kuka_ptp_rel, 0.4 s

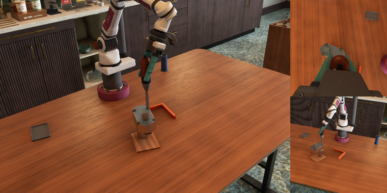R joints 0 27 77 -55 98 75, 425 -101 284, -8 -42 -91, -98 18 1, 36. Camera 1208 -676 737, -70 52 -49, 61 79 -5

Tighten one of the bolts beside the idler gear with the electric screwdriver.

PTP_REL {A1 -0.03, A2 0.04, A3 0.34, A4 0.17, A5 -0.44, A6 0.38}
GRIP(0.0)
